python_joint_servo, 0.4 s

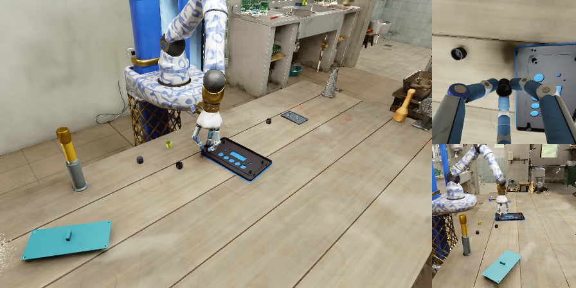R joints -5 40 -27 111 22 31 -98, 481 -148 74, 1 -11 -99, 44 89 -9, 20, tips 0 -18 146, 16 9 146, -15 9 146. Torso joints 530. Base. Camera 1132 -711 679, -60 56 -57, 66 75 4
arm.servo_j([-0.094, 0.700, -0.473, 1.936, 0.384, 0.548, -1.712])
arm.gripper.move(0.020)
arm.move_thumb(0.000, -0.018, 0.146)
arm.move_index(0.016, 0.009, 0.146)
arm.move_middle(-0.015, 0.009, 0.146)
torso.move(0.530)
base.move(0.000, 0.000, 0.000)

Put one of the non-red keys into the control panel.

arm.servo_j([-0.299, 0.699, -0.519, 1.971, 0.379, 0.541, -1.605])
arm.gripper.move(0.005)
arm.move_thumb(0.000, -0.011, 0.142)
arm.move_index(0.007, 0.003, 0.142)
arm.move_middle(-0.007, 0.004, 0.142)
